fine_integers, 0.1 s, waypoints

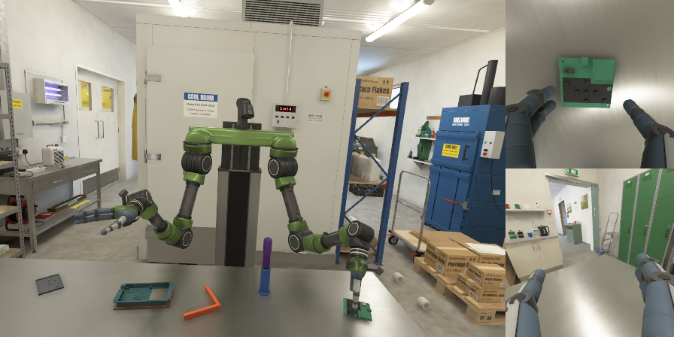R 647 -449 1089, 83 -55 -5, -55 -83 4, 126, tips 0 -75 145, 12 74 147, -12 74 147. L 573 451 821, 2 3 -100, 92 -39 1, 99, tips 0 59 146, 12 -57 147, -12 -57 147. Base. Camera 1473 0 1433, -98 5 -17, 4 100 6
64673,-44901,108871,19384,-5476,18193,12610,0,-7478,14539,1152,7410,14683,-1152,7413,14685,57295,45112,82096,-26130,-17288,-526,9867,0,5853,14609,1151,-5719,14725,-1152,-5729,14708,0,0,0

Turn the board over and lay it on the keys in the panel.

64670,-44944,108855,19520,-5318,18111,12610,0,-7518,14566,1151,7403,14689,-1152,7406,14691,57161,46605,82042,-25633,-17916,106,11777,0,6753,14511,1152,-6624,14626,-1151,-6625,14609,-1,2,1
